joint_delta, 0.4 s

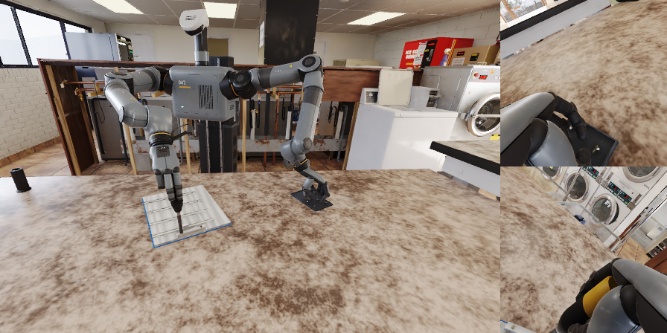R joints 87 16 -84 52 -100 42 -154, 641 178 921, 1 7 -100, 83 56 5, 27, tips 17 27 123, 26 70 124, 6 70 124, -14 42 56. L joints 36 108 -84 108 -132 53 -30, 326 580 781, 26 2 -97, 25 -97 5, 1, tips 17 -34 108, 25 -59 109, 6 -44 74, -13 -40 67. Torso joints 640. Base. Camera 1150 526 1245, -90 -23 -38, -26 97 2

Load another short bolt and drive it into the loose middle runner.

R527474484487484522517484t504533487i500483495m499484494r500500500 L500501500503498502502499t500500500i500500500m500500500r500500499 B500500500
